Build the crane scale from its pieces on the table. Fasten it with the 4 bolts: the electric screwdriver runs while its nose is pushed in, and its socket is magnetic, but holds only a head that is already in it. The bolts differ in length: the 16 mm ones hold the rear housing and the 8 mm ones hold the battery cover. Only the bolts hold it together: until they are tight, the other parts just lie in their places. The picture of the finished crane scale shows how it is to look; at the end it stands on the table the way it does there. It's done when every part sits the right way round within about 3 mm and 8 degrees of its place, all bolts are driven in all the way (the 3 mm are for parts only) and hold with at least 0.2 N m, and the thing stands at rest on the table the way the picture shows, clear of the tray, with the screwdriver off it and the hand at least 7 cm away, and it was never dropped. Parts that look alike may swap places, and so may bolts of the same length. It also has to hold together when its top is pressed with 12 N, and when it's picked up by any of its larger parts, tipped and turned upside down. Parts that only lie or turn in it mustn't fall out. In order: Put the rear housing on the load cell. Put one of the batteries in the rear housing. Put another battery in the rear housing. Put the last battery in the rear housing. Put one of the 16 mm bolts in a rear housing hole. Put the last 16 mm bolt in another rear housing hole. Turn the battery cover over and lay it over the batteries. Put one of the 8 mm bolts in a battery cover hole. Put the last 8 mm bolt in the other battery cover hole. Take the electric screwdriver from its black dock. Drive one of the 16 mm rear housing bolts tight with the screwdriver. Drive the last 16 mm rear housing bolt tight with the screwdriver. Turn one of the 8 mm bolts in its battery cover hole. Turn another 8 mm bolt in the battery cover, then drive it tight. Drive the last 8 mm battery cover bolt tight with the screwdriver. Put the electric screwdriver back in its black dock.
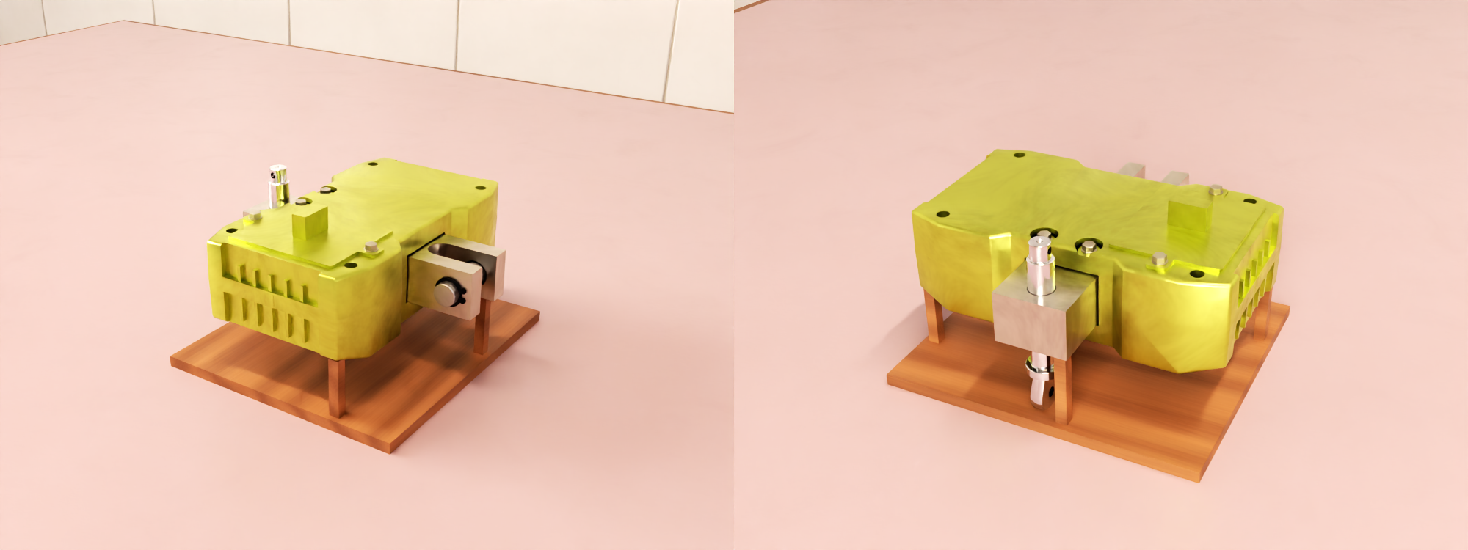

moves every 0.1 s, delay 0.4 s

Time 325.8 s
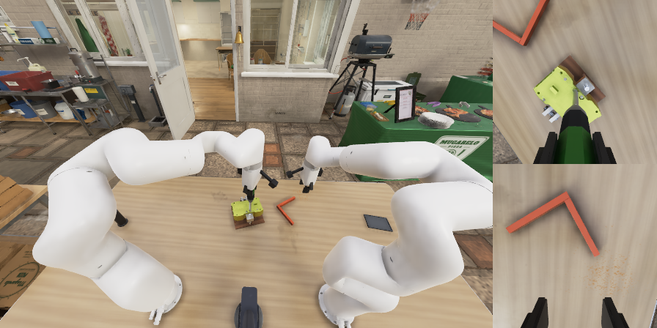C542 R575667388500600500499500600050e583566290 L504643364501600504454504411032e426565290

L498508498
hold
hold
L498508498
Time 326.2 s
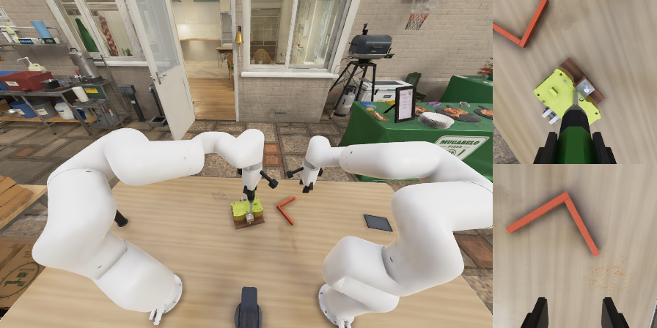C542 R575667388500600500499500600050e583566290 L504643364501600503454503411032e427565290

hold
hold
hold
L497508498
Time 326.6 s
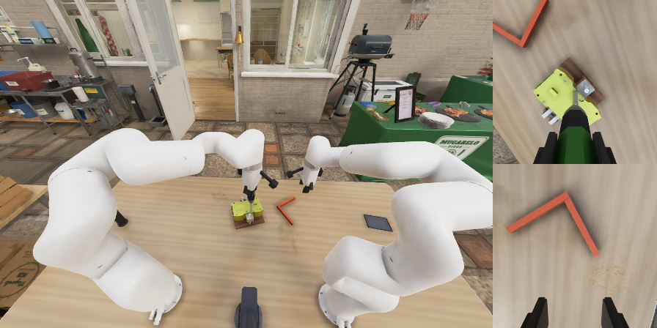C542 R575667388500600500499500600050e583566290 L505644364501600503454503411032e427565290

hold
hold
L498508498
hold
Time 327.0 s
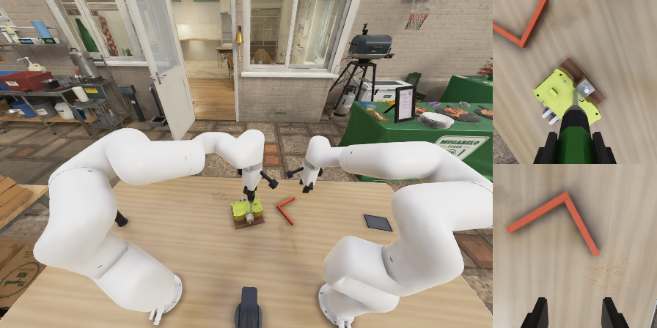C542 R575667388500600500499500600050e583566290 L505644364501600503454503411032e427565290

L498508498
hold
hold
L498508498
